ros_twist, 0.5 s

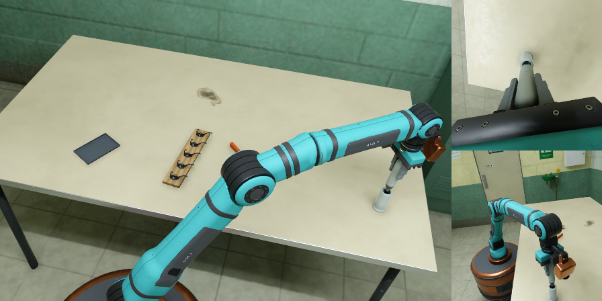R 824 -481 189, 1 1 -100, 61 79 1, 30. Base. Camera -300 -555 1199, 59 39 -71, 60 -80 5

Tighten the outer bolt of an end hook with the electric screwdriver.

twist: {linear: {x: -0.055, y: 0.101, z: 0.131}, angular: {x: -0.01, y: -0.01, z: 0.05}}
gripper: {position: 0.001}
cmd_vel: {linear: {x: 0.000, y: 0.000}, angular: {z: 0.000}}
